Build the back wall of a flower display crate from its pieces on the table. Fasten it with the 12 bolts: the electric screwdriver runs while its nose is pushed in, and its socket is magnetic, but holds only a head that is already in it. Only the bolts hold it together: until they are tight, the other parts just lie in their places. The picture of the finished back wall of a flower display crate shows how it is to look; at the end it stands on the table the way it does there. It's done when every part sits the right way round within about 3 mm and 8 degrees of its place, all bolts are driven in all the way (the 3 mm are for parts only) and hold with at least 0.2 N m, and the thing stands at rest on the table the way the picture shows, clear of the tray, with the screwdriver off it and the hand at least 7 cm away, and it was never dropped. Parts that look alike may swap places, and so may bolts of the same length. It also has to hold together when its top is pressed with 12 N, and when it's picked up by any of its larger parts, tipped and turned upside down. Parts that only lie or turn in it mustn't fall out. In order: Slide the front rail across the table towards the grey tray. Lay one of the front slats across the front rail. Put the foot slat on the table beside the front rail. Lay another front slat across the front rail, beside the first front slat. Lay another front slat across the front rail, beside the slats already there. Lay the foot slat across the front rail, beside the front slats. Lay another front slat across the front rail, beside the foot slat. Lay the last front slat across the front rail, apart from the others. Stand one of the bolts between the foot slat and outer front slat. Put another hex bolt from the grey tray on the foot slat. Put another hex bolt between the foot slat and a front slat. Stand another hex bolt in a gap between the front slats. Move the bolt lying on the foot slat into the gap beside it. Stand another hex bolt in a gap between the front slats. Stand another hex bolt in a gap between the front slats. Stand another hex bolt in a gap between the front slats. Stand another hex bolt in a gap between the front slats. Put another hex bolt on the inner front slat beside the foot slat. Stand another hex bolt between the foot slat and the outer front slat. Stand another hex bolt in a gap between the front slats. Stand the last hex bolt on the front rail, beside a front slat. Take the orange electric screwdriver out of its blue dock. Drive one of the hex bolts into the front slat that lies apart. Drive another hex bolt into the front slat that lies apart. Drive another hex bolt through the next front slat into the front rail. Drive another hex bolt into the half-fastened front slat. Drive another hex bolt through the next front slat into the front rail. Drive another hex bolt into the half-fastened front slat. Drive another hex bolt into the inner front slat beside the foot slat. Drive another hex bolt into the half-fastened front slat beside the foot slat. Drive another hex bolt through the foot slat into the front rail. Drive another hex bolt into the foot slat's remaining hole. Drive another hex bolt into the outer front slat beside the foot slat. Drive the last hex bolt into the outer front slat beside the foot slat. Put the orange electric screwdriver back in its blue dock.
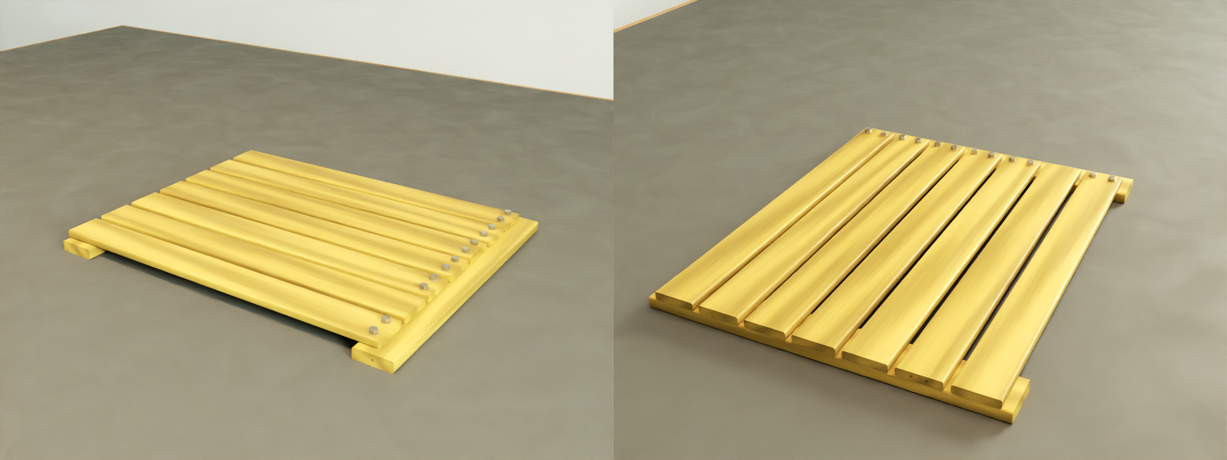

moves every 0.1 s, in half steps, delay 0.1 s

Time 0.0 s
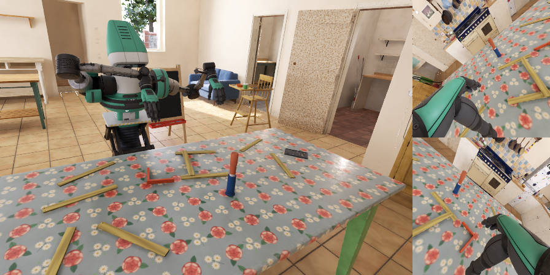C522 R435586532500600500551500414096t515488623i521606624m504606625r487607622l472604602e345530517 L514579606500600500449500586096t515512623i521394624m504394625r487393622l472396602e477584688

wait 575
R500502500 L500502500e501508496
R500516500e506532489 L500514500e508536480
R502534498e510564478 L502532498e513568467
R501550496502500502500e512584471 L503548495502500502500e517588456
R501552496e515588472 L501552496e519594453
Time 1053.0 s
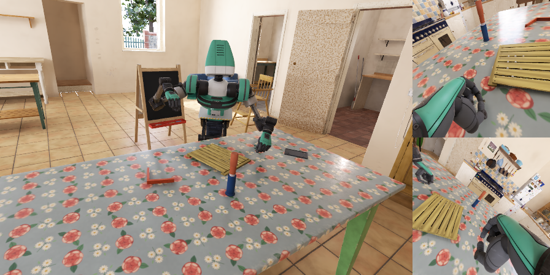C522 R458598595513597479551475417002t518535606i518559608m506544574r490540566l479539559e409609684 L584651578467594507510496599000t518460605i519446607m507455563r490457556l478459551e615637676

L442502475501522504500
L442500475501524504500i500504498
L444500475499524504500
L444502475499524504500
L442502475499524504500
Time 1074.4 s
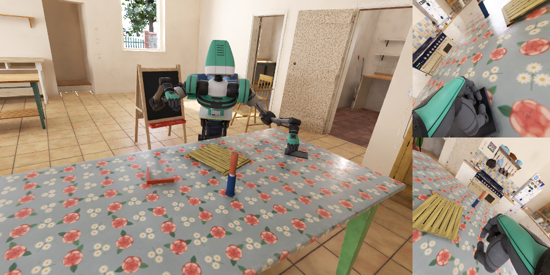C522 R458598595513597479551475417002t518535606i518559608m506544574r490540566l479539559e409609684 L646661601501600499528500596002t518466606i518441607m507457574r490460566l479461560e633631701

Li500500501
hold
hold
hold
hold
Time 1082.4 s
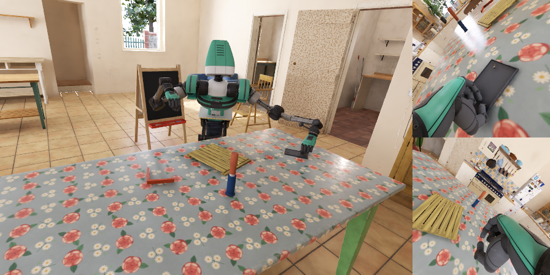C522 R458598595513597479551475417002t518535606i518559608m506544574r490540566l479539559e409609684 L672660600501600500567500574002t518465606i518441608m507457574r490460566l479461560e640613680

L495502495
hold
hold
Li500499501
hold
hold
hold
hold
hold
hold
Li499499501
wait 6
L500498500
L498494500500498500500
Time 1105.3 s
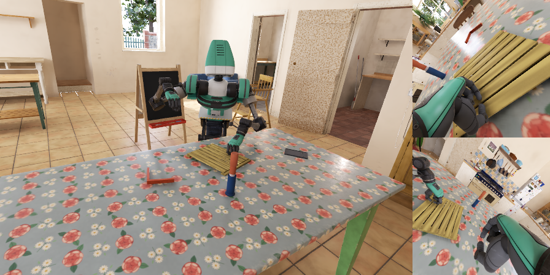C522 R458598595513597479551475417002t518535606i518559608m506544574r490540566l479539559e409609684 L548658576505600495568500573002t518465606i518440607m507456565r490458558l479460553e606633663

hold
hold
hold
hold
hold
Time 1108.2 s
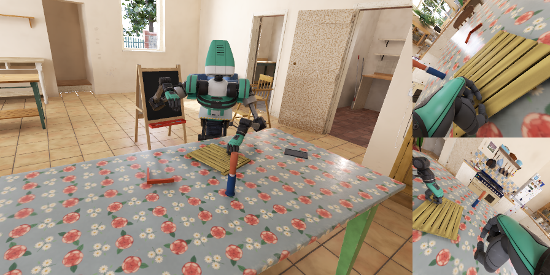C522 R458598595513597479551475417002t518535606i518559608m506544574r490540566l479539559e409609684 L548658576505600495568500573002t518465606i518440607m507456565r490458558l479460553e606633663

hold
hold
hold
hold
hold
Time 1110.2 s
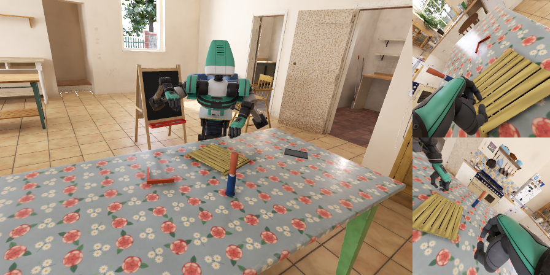C522 R458598595513597479551475417002t518535606i518559608m506544574r490540566l479539559e409609684 L548627577505600495568500573001t517465607i518441608m506457574r490460566l479461559e604623653

L502398500500498500500
L505404503500496500500
L518420506500490500500
L531436510500484502500
L548460512499476504500
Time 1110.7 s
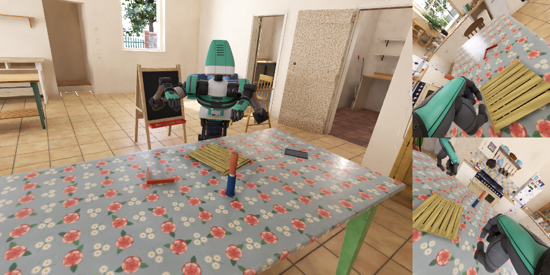C522 R458598595513597479550475417002t518535606i518559608m506544574r490540566l479539559e409609684 L549601577505600495565500576001t517465607i518441608m506457574r490460566l479461559e601610644

L558480514497468505500
L565494517497464505500e548508523
L569498518499462504500e557502527
L571500518499462506500
L573498517497462507500e560494534
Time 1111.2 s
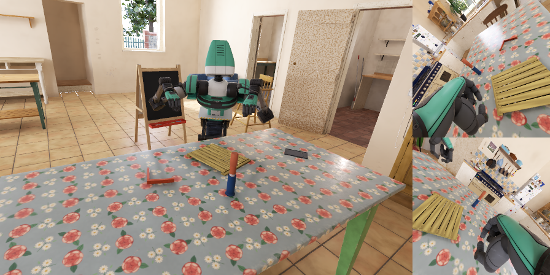C522 R458598595513597479551475417002t518535606i518559608m506544574r490540566l479539559e409609684 L565596581502600494541505591001t517465607i518441608m506457574r490460566l479461559e612610648

L571500518499462504500
L571500518499462504500e548496535
L571500518499462504500e551490540
L571500518497462505500e554484544
L572500520497462505500
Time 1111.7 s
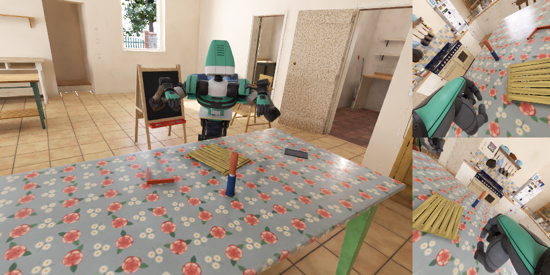C522 R458598595513597479551475417002t518535606i518559608m506544574r490540566l479539559e409609684 L582596585499600492509508599001t517465607i518441608m506457574r490460566l479461559e626609658

L569502518499462504500e548482543
L569502518499460506500
L572500520499460506500e537484541
L572498520499462504500e538474545
L571498518497462505500e539468547
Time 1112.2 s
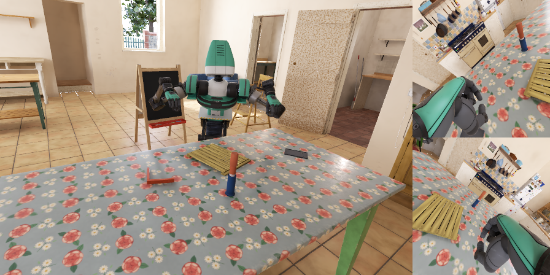C522 R458598595513597479551475417002t518535606i518559608m506544574r490540566l479539559e409609684 L603596590497599489469510595001t517465607i518441608m506457574r490460566l479461559e638605670

L569498518497462505500
L567500517499462504500
L568498514499462504500e523472534
L568500514497462505500e527462541
L569498516497462505500
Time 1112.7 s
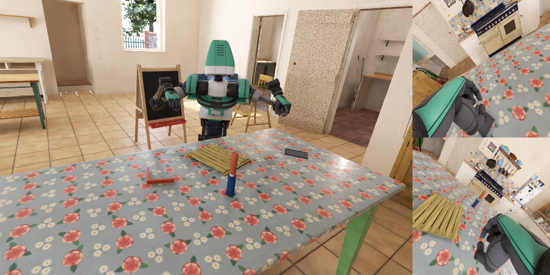C522 R458598595513597479550475417002t518535606i518559608m506544574r490540566l479539559e409609684 L622596595497599485438509578001t517465607i518441608m506457574r490460566l479461559e646598681

L569498518497462507500e515468534
L569500518499460506500e518456537
L567498517499460504500
L567500517499462504500
L569498518497462505500
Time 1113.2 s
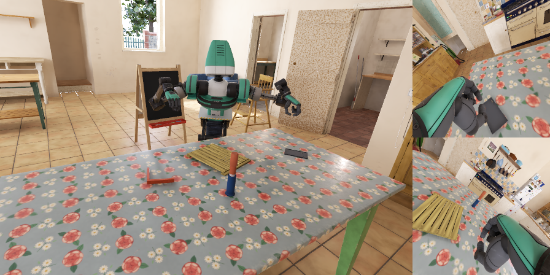C522 R458598595513597479551475417002t518535606i518559608m506544574r490540566l479539559e409609684 L638595599497598482416507553001t517465607i518441608m506457574r490460566l479461559e651589690

L570500520497462505500
L570500520499462504500
L567502519499462504500
L565504519497462505500
L557520517499466504500
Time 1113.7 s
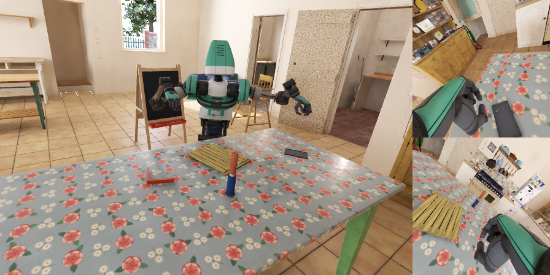C522 R458598595513597479551475417002t518535606i518559608m506544574r490540566l479539559e409609684 L658595604499598479402503517001t517465607i518441608m506457574r490460566l479461559e652587693

L546536513498474502500
L530560508500484500500
L518580506500490500500
L507594505
L500600502500498500500e486556521
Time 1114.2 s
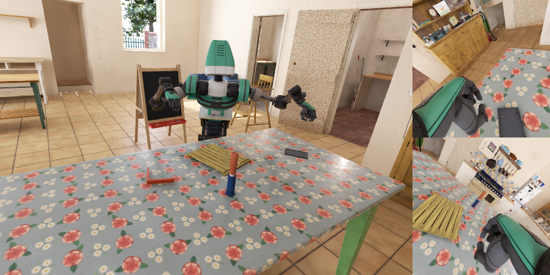C522 R458598595513597479550475417002t518535606i518559608m506544574r490540566l479539559e409609684 L669608607501597477400500496001t517465607i518441608m506457574r490460566l479461559e650597694

L498602500
L498600500
L498602500
L498602502
L498594502e490528519
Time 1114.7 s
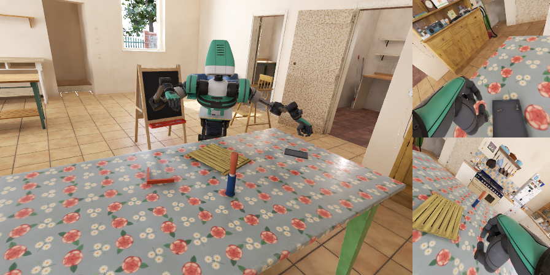C522 R458598595513597479551475417002t518535606i518559608m506544574r490540566l479539559e409609684 L669635607501597477400500495001t517465607i518441608m506457574r490460566l479461559e646611699

L498580502
L500558502
L500536502
L500518502
L500506500
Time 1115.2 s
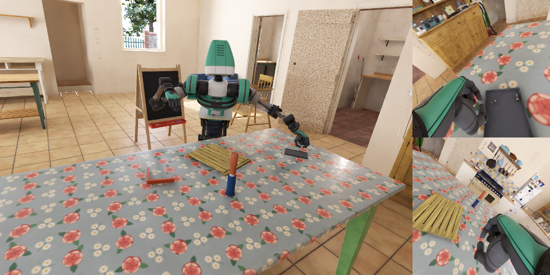C522 R458598595513597479551475417002t518535606i518559608m506544574r490540566l479539559e409609684 L669654607501597477400500495001t517465607i518441608m506457574r490460566l479461559e643617703

hold
hold
hold
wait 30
L501502494
L501504485500498500500
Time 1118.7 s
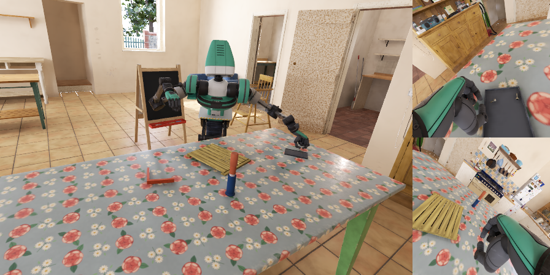C522 R458598595513597479551475417002t518535606i518559608m506544574r490540566l479539559e409609684 L669655607501597477400500495001t517465607i518441608m506457574r490460566l479461559e643618703

L501506477
L501510475500498500500
L502512479500498498500
L501514487
L499514494
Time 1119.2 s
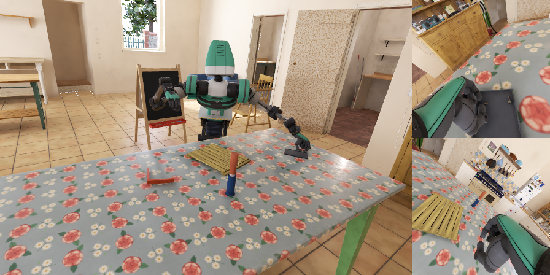C522 R458598595513597479551475417002t518535606i518559608m506544574r490540566l479539559e409609684 L670658602502597478400501494001t517465607i518441608m506457574r490460566l479461559e642618697

L498514498
L498510500
L500508500
hold
hold
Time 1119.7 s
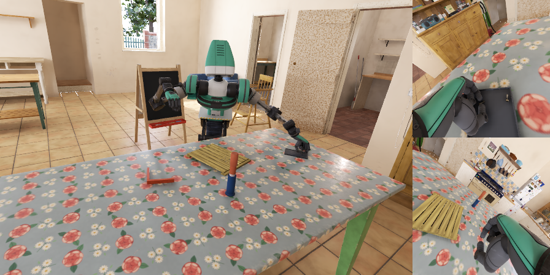C522 R458598595513597479551475417002t518535606i518559608m506544574r490540566l479539559e409609684 L670661601502597477400501494001t517465606i518441608m506457574r490460566l479461559e641619696

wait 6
Lt500501500
Lt500499500i500501500
Lt500498499i500502499
L500502500t501495498i501505498m500500497r500499498l500500498
Lt501494497i501506497r500500497l501500497
Lm500500497r500500497
Lt500497499i500503499m500500497r500500497l501499498
L500500500m500500497r500500497l500500498
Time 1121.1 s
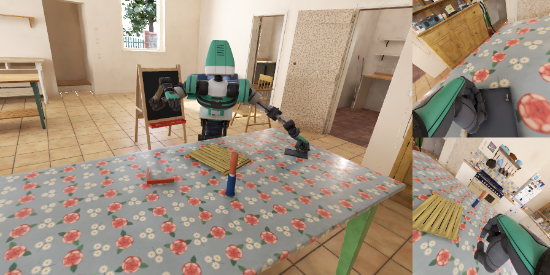C522 R458598595513597479551475417002t518535606i518559608m506544574r490540566l479539559e409609684 L670661601502597477400501494000t518460604i519446606m506457571r490460563l479461557e641620696

L500502500t500497499i501503499m500500497r500500497l500500498
Lt500498499i500502499m500500497r500500497l500500498
L500502500t500499500i500501500m500500497l500499498
Lt499502501i499499501m500499498r500499499
Lt500499500i500501500m500500501r500499501l500500501
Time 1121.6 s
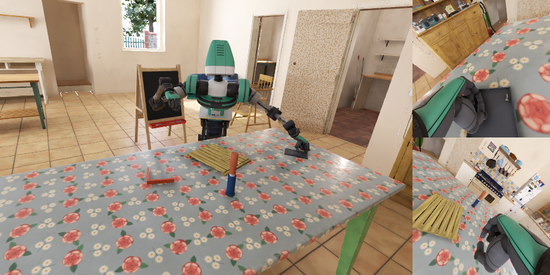C522 R458598595513597479551475417002t518535606i518559608m506544574r490540566l479539559e409609684 L670661601502597477400501494000t518460605i519446606m506457566r490460559l479460553e641620696

Lt500497499i500503499m500500501r499499500l500500501
Lt501496498i501504498m500499499r499499499l500499499
Lm500499498r500499498
Lm500499498r500499498l500499498
Lt500496498m500500498r500499498
Ll500500499
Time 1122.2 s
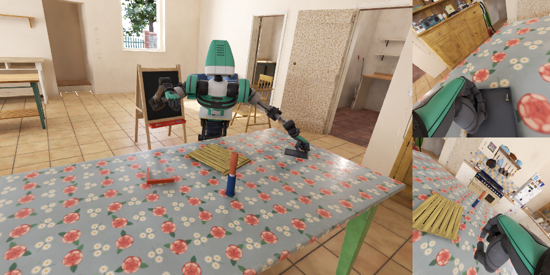C522 R458598595513597479551475417002t518535606i518559608m506544574r490540566l479539559e409609684 L670661601502597477400501494000t518460605i519446606m506455564r490458557l478458552e641620696

Ll500500499
Lr500499499
hold
Le438576486
hold
L498504502
hold
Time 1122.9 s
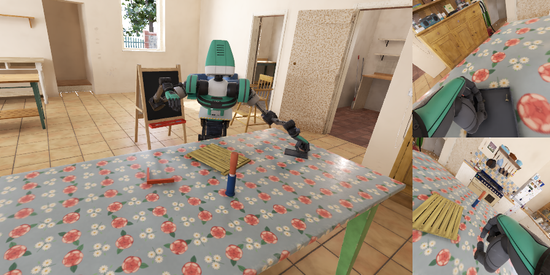C522 R458598595513597479550475417002t518535606i518559608m506544574r490540566l479539559e409609684 L670661601501597477400500494000t518460605i519446606m506455563r490457556l478458551e633629695

hold
hold
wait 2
L500500500
L500498500
L500492500
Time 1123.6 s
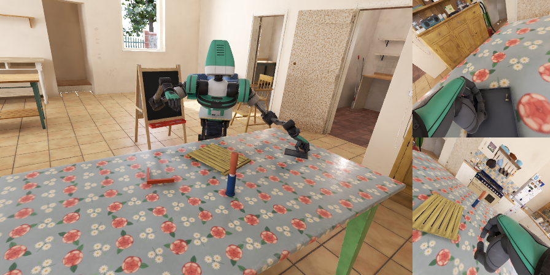C522 R458598595513597479551475417002t518535606i518559608m506544574r490540566l479539559e409609684 L670661601502597477400501494000t518460605i519446606m506455563r490457556l478458551e633629695

L498484500
L494476499
L487470497
L476468495
L466470493
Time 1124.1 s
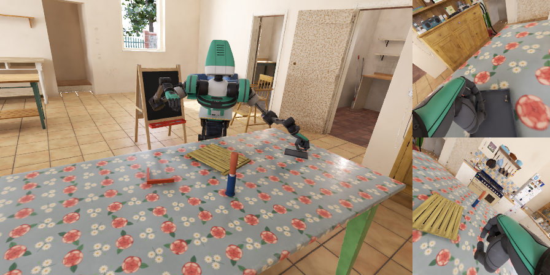C522 R458598595513597479551475417002t518535606i518559608m506544574r490540566l479539559e409609684 L668656601502597477400501494000t518460605i519446606m506455563r490457556l478458551e634628694

L459474490
L454480487500502502500
L452484488500506502500
L453490489500512502500
L452492488500518502500
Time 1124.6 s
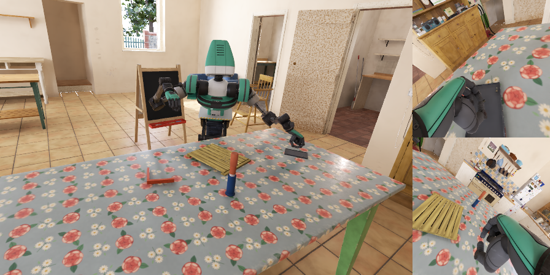C522 R458598595513597479551475417002t518535606i518559608m506544574r490540566l479539559e409609684 L656650598501597477400500497000t518460605i519446606m506455563r490457556l478458551e632629690

L454496487498522502500
L456498487498524502500e503500505
L454500487498526502500
L454500485498528502500t501495498
L454500485499528504500
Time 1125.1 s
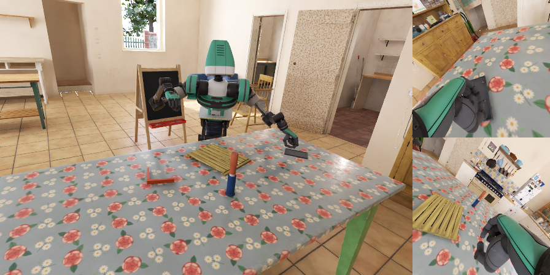C522 R458598595513597479551475417002t518535606i518559608m506544574r490540566l479539559e409609684 L643649594494597477402499518000t518460605i519446606m506455563r490457556l478458551e632630690

L454500487499526504500
L454502487498526502500
L452502488498528502500
L452502488499528504500
L452502488499526504500
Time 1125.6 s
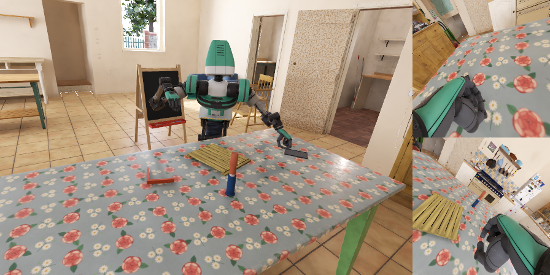C522 R458598595513597479551475417002t518535606i518559608m506544574r490540566l479539559e409609684 L630650590486597479409496542000t518459605i519446607m506455563r490457556l478458551e631631691

L454502487498526502500
L454502487498528502500e502496500
L455500489498528502500
L455498489499526504500
L455500489499526504500
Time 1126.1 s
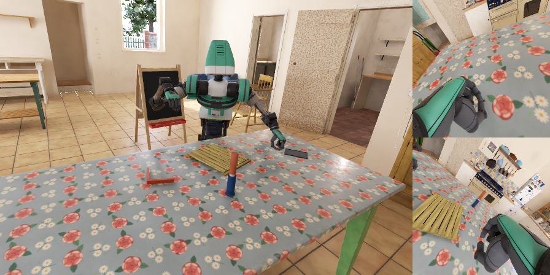C522 R458598595513597479551475417002t518535606i518559608m506544574r490540566l479539559e409609684 L618650587479596483423495563000t518459605i519446607m506455563r490457556l478458551e631630690

L454502487498526502500
L454502487498526502500
L454502487499528504500
L454500485499528504500
L452500484496526503500
